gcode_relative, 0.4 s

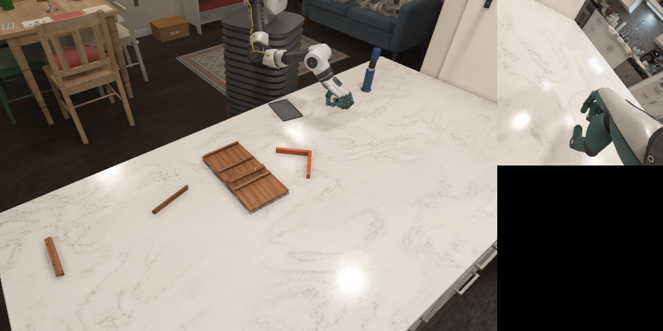R 575 -472 69, 6 -4 -100, 100 2 6, 14, tips 17 26 106, 17 68 108, 6 43 74, -10 40 66, -21 39 60. Base. Camera 864 -1672 832, -38 64 -67, 86 50 -1

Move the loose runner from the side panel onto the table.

G91 G1 X0.5 Y-11.7 Z-2.9 A2.2 B2.4 C-3.0 S14.6
